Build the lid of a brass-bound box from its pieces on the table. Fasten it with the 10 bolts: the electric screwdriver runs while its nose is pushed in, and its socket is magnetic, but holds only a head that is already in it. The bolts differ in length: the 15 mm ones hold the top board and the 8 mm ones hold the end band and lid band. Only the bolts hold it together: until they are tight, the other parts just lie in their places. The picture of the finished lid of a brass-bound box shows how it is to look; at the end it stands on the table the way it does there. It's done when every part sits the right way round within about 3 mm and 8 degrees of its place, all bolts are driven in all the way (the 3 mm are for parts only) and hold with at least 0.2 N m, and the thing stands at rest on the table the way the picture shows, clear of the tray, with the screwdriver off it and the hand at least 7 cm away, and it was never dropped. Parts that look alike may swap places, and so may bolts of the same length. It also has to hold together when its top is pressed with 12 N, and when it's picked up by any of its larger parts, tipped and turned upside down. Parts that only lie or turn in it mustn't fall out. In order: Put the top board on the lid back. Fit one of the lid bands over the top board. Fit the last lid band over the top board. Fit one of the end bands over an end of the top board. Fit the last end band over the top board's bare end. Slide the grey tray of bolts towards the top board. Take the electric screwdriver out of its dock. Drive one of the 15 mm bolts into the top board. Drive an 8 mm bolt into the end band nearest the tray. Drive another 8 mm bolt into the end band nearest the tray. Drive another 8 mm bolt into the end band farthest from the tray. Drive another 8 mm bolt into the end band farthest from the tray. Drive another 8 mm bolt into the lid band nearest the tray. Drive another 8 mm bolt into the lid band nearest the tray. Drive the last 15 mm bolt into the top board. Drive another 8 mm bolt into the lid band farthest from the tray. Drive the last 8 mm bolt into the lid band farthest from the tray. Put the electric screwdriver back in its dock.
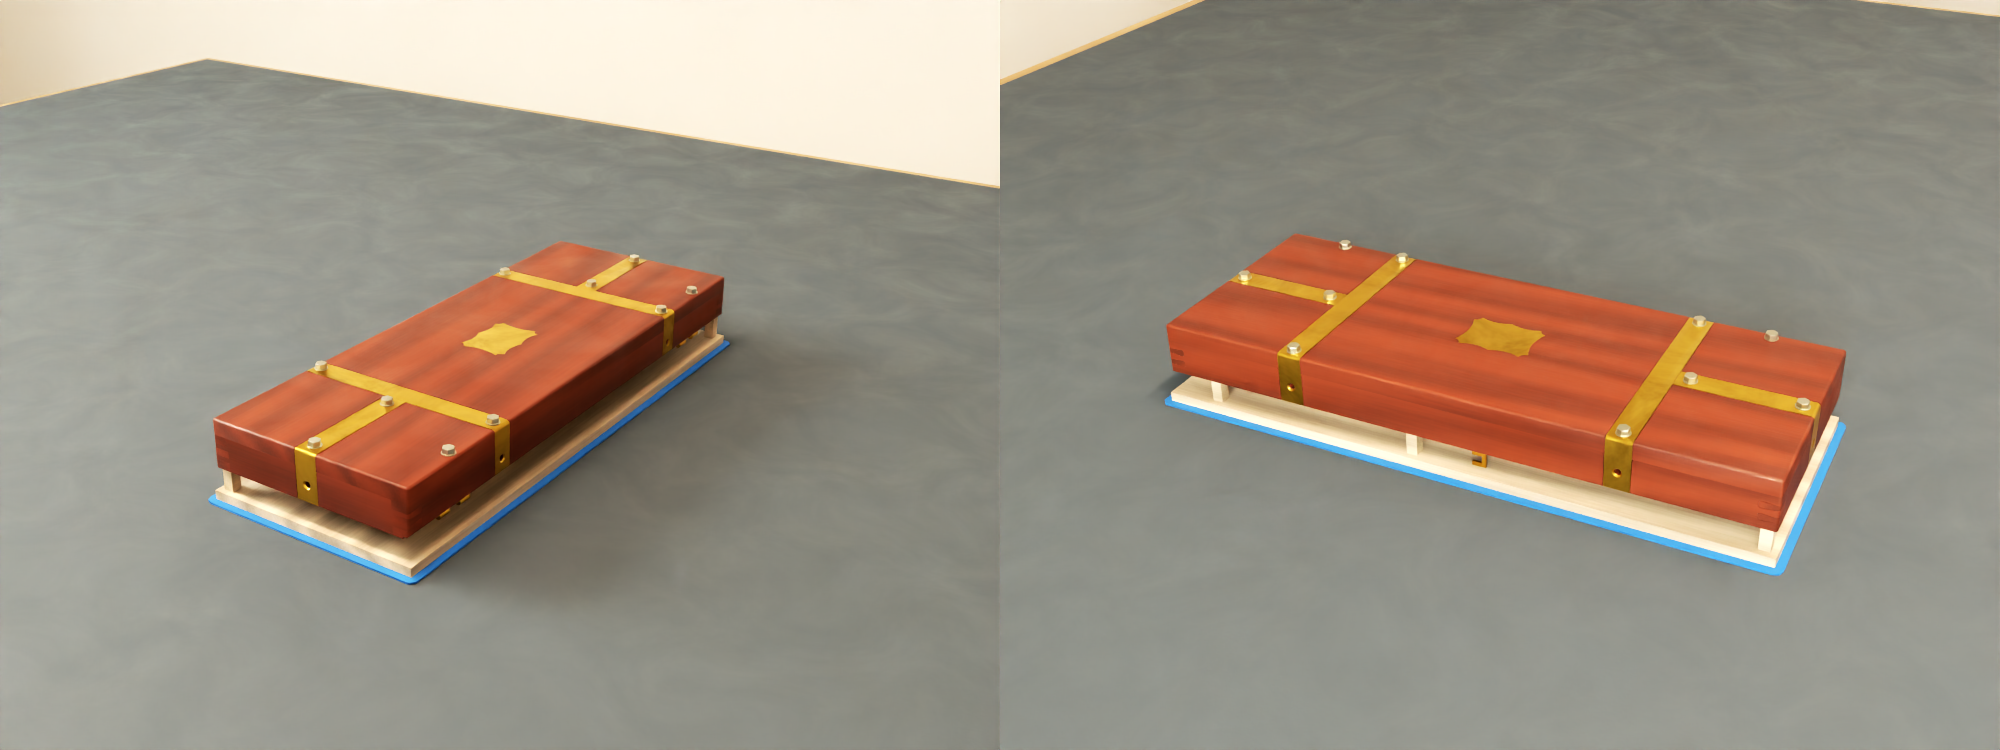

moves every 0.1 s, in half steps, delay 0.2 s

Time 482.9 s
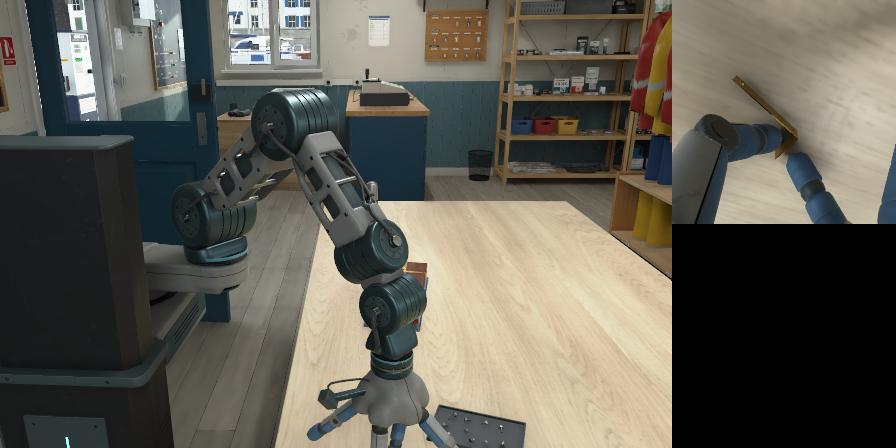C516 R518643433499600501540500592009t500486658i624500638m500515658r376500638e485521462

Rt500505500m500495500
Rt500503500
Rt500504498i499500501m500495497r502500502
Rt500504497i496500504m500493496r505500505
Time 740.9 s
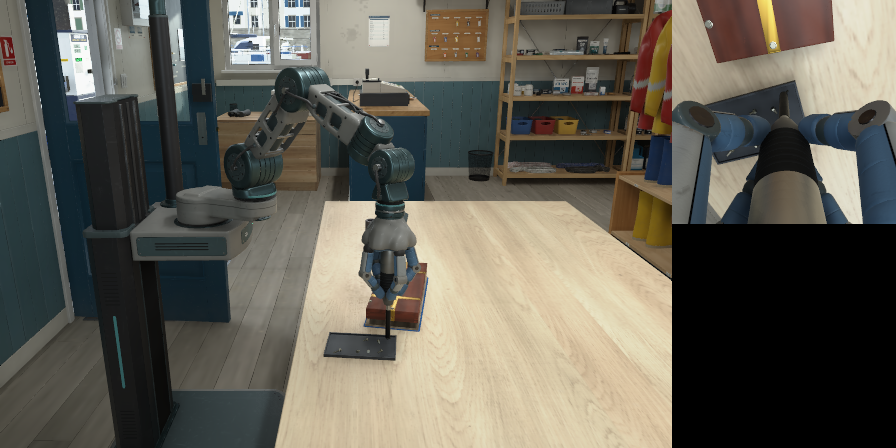C516 R527617532500600494539495408025t500473655i528500656m500517656r484500656e481517580

R498500507t501528485i457490471m508471480r527489482
R499498501t501528485i457490471m508471480r527489482
R499498501t501528485i457490471m508471480r527489482
R499496501t501528485i457490471m508471480r527489482
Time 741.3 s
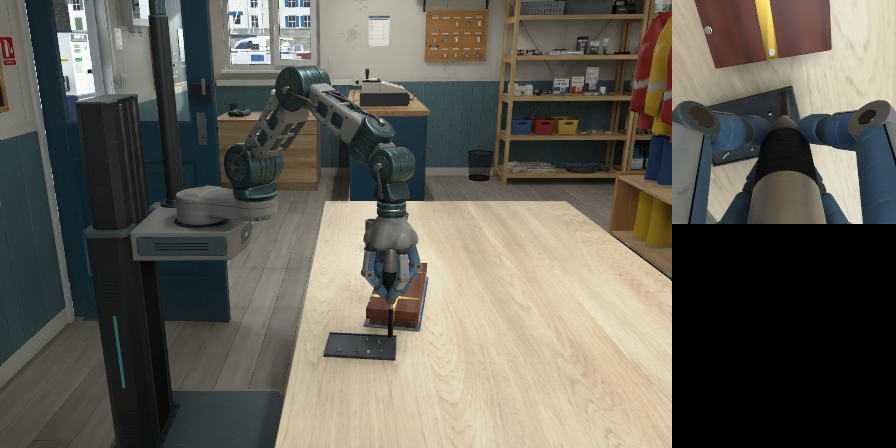C516 R527616534500600493540494409025t500473655i528500656m500517656r484500656e481516581

R499488501t501528485i457490471m508471480r527489482
R499482501t501528485i457490471m508471480r527489482
Rt501528485i457490471m508471480r527489482
R500492500t501528485i457490471m508471480r527489482
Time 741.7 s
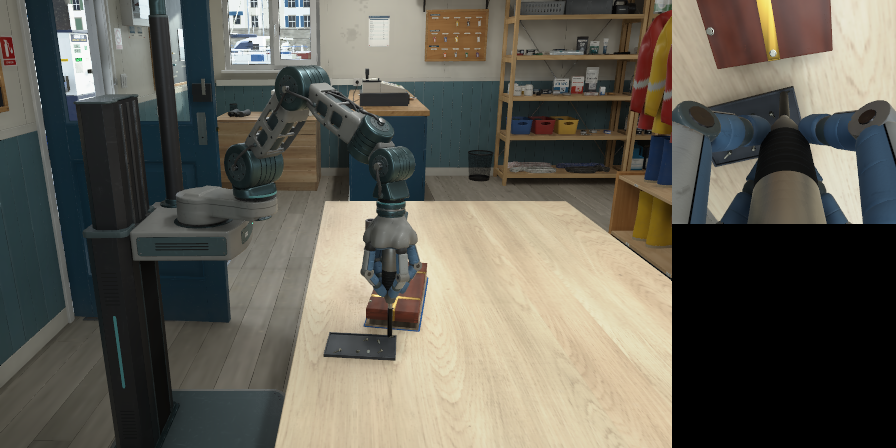C516 R527615534500600494540494409025t500473655i528500656m500517656r484500656e480516582

Rt501528485i457490471m508471480r527489482
Rt501528485i457490471m508471480r527489482
Rt501528485i457490471m508471480r527489482
Rt501528485i457490471m508471480r527489482
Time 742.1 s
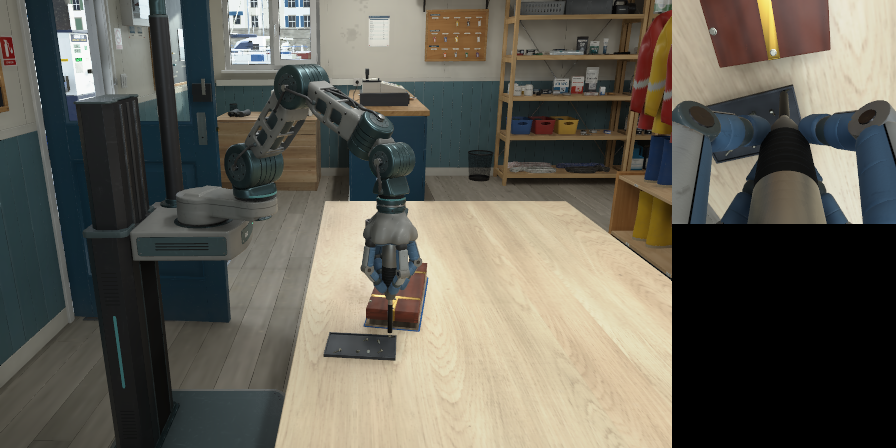C516 R527614534500600494540494409025t500473655i528500656m500517656r484500656e480515582

Rt501528485i457490471m508471480r527489482
Rt501528485i457490471m508471480r527489482
Rt501528485i457490471m508471480r527489482
R496498498501500499500t501528485i457490471m508471480r527489482
R476502492506504483500t501528485i457490471m508471480r527489482
R452506484511508465500t501528485i457490471m508471480r527489482
R433510481517510451500t501528485i457490471m508471480r527489482
R428516482520510443500t501528485i457490471m508471481r527489482
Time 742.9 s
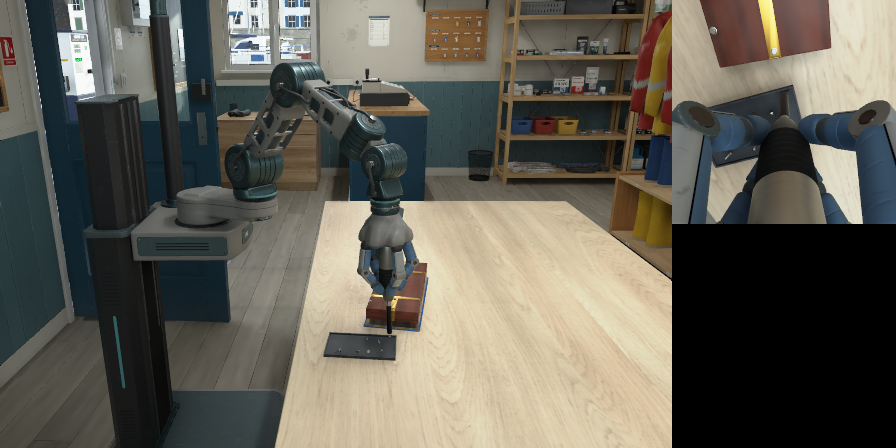C516 R523615532511599497537493407025t500473655i528500656m500517656r484500656e473512579

R430522483521512440500t501528485i457490471m508471481r527489482
R431526485521512440500t501528485i457490471m508471480r527489482
R435532489522512441500t501528485i457490471m508471480r527489482
R438538489522512441500t501528485i457490471m508471480r527489482
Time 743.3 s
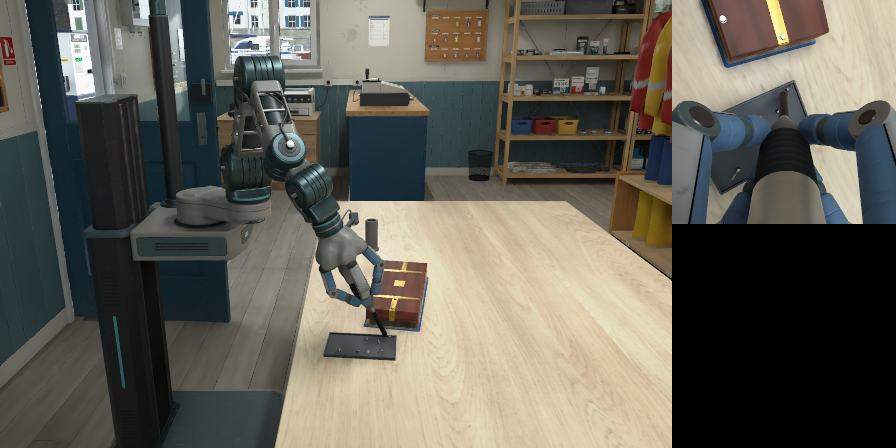C516 R509620529550586508527493404025t500473655i528500656m500517656r484500656e454512565

R444546492521512440500t501528485i457490471m508471480r527489482
R448550497519512441500t501528485i457490471m508471480r528489482
R462544500514510454500t501528485i457490471m508471480r528489482
R476534501508508468500t501528485i457490471m508471480r528489482
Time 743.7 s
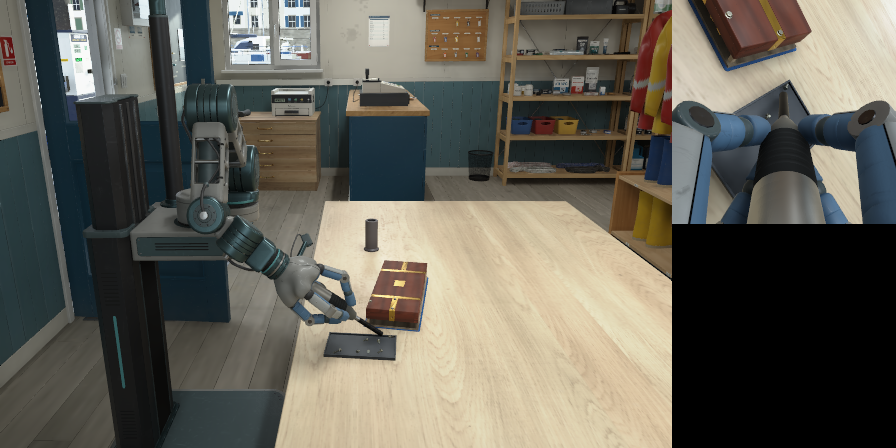C516 R499628527581557513516499401025t500473655i528500656m500517656r484500656e431530539

R489520502503504483500t501528485i457490471m508471480r528489482
Rt501528485i457490471m508471480r528489482
Rt501528485i458490471m508471480r528489482
R500498503t501528485i458490471m508471480r528489482
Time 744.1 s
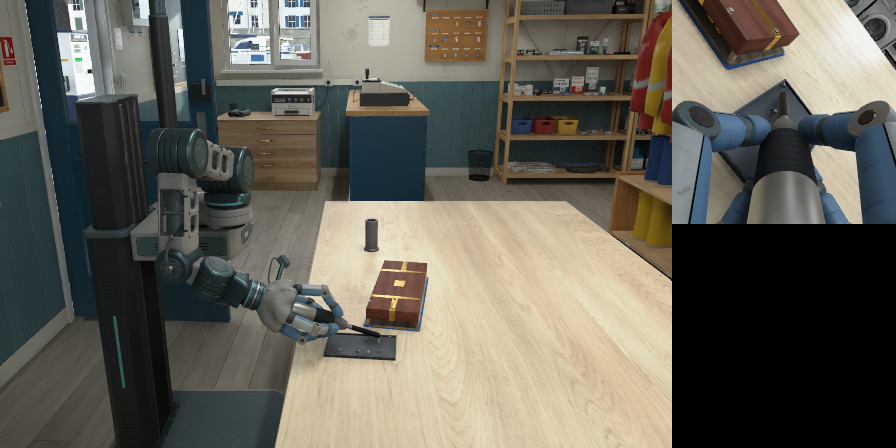C516 R495633527590543512513501401025t500473655i528500656m500517656r484500656e422544532

Rt501528485i458490471m507471480r528489482
Rt501528485i457490471m507471480r528489482
Rt501528485i457490471m507471480r528489482
Rt501528485i458490471m507471480r528489482
Rt501528485i458490471m507471480r528489481
Rt501528485i458490471m507471480r528489481
Rt501528485i457490471m507471480r528489481
Rt501528485i457490471m507471480r528489481
Rt501528485i458490471m507471480r528489481
Rt501528485i458490471m507471480r528489481
Rt501528485i458490471m507471480r528489481
Rt501528485i457490471m507471480r528489481
Rt501528485i457490471m507471480r528489481
Rt501528485i458490471m507471480r528489481
Rt501528485i458490471m507471480r528489481
Rt501528485i458490471m507471480r528489481
Rt501528485i457490471m507471480r528489481
Rt501528485i457490471m507471480r528489481
Rt501528485i458490471m507471480r528489481
Rt501528485i458490471m507471480r528489481
Rt501528485i458490471m507471480r528489481
Rt501528485i457490471m507471480r528489481
Rt501528485i457490471m507471480r528489481
Rt501528485i458490471m507471480r528489481
Rt501528485i458490471m507471480r528489481
Rt501528485i458490471m507471480r528489481
Rt501528485i458490471m507471480r528489481
Rt501528485i457490471m507471480r528489481
R501500501t501528485i458490471m507471480r528489481
R511502503t501528485i458490471m507471480r528489481
R520504506t501528485i458490471m507471480r528489481
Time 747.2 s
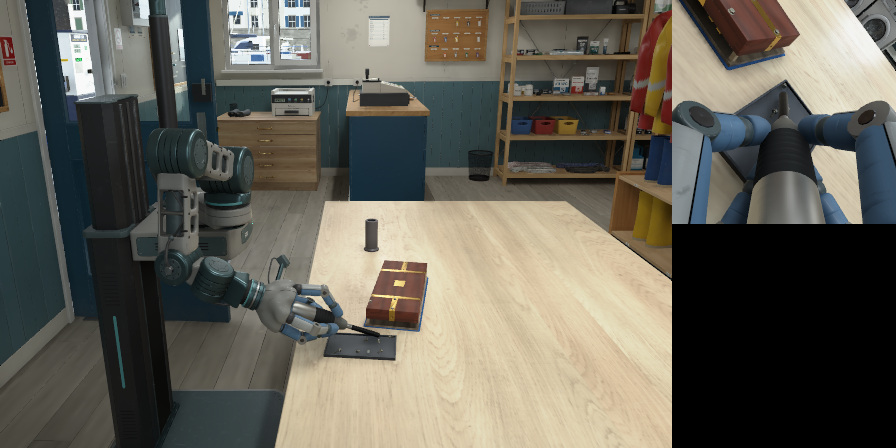C516 R496633527589543512513501401025t500473655i528500656m500517656r484500656e422543532

R521506508t501528485i458490471m507471480r528489481
R517506503t501528485i458490471m507471480r528489481
R513504502t501528485i458490471m507471480r528489481
R510502502t501528485i458490471m507471480r528489481
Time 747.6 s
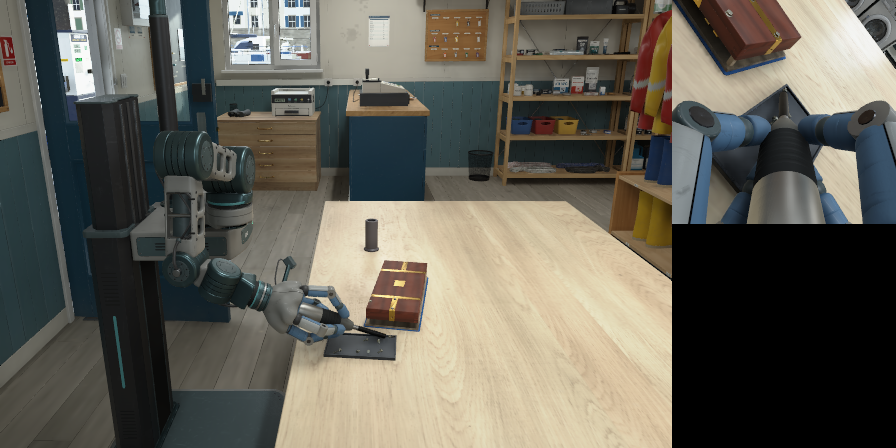C516 R500634529589543512513501401025t500473655i528500656m500517656r484500656e426545532

R508502503501500501500t501528485i458490471m507471480r528489481
R507502502t501528485i458490471m507471480r528489481
R508502503t501528485i458490471m507471480r528489481
R507502504t501528485i458490471m507471480r528489481
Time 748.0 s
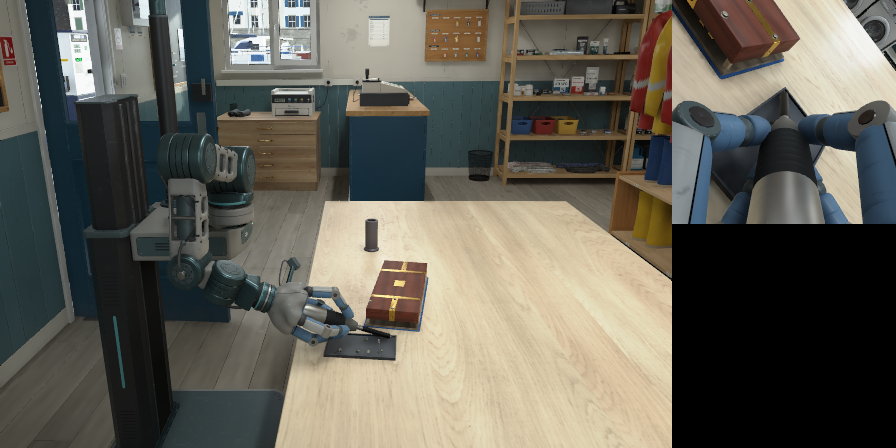C516 R501635529590542512513501401025t500473655i528500656m500517656r484500656e427546532

R507502504t501528485i458490471m507471480r528489481
R507504504506500503500t501528485i458490471m507471480r528489481
R507504504517506506500t501528485i458490471m507471480r528489481
R505502506527510508500t501528485i458490471m507471480r528489481
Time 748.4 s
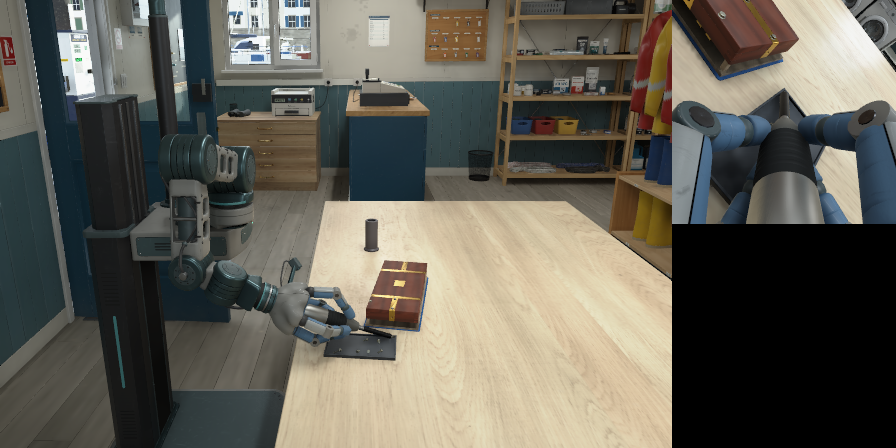C516 R502635529590542512512503401025t500473655i528500656m500517656r484500656e428547531

R504502507531512510500t501528485i458490471m507471480r528489481
R501502507534514510500t501528485i458490471m507471480r528489481
R503502506534514510500t501528485i458490471m507471480r528489481
R503502506534512510500t501528485i458490471m507471480r528489481
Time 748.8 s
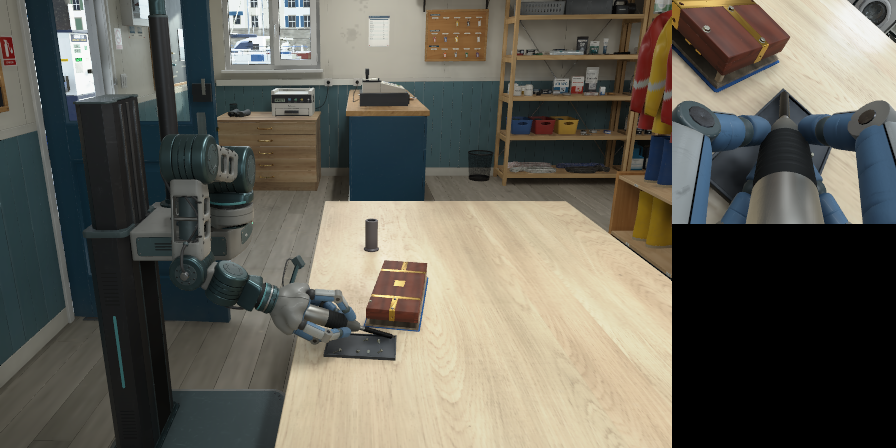C516 R502635529589543512502524403025t500473655i528500656m500517656r484500656e428546531

R503502506534512510500t501528484i458490471m507471480r528489480
R503502506534514510500t501528484i458490471m507471480r528489480
R503502506534514510500t501528485i458490471m507471480r528489481
R504502504534514510500t501528485i458490471m507471480r528489481
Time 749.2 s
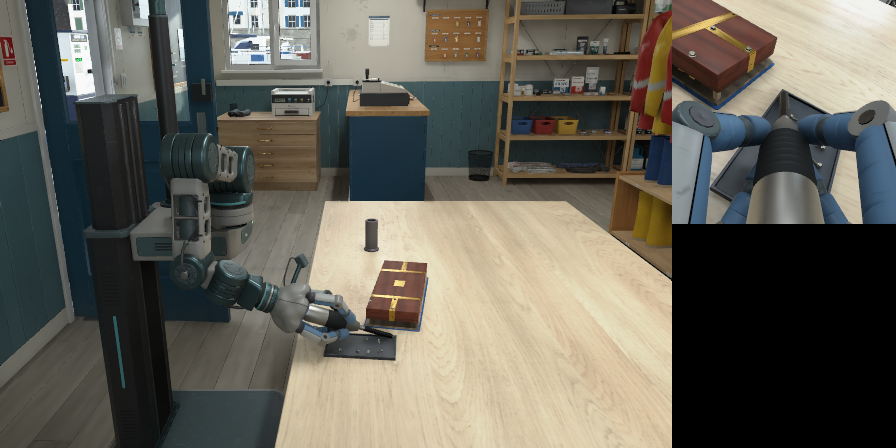C516 R502635530589544514491546412025t500473655i528500656m500517656r485500656e428545531

R504502504534514510500t501528485i458490472m507471480r528489481
R504504504534512510500t501528485i458490472m507471480r528489481
R504504504534512510500t501528485i458490472m507471480r528489481
R503502506534514510500t501528485i458490471m507471480r528489481
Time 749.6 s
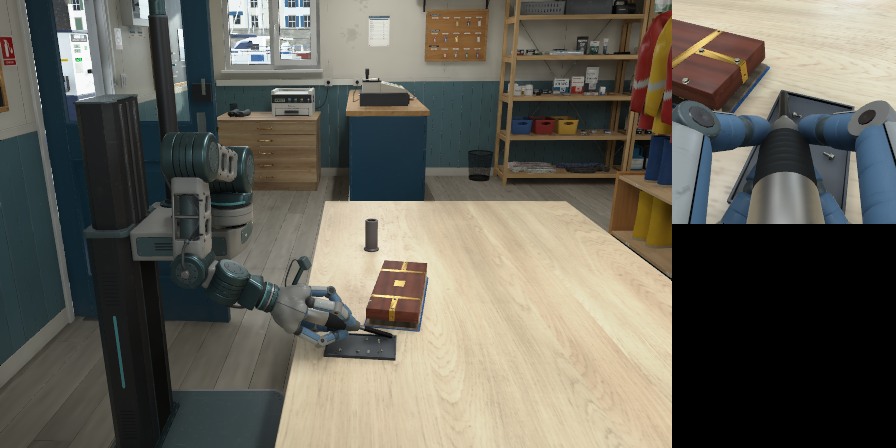C516 R502635530588544515480565427025t500473655i528500656m500517656r485500656e429545531

R503502506534514510500t501528485i458490472m507471480r528489481
R503502506534514510500t501528485i458490472m507471480r528489481
R505500506534514510500t501528485i458490472m507471480r528489481
R505500506528512510500t501528485i458490472m507471480r528489481
